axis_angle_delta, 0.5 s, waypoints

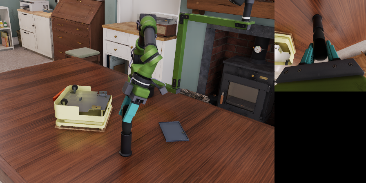R 463 326 920, 33 -18 -93, 49 87 1, 38. Camera 1057 870 1362, -70 -59 -40, -66 75 5

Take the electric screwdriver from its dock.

position: 0.0 0.0 5.6; rotation: -0.29 0.70 -0.65 0.1; gripper: 0.0
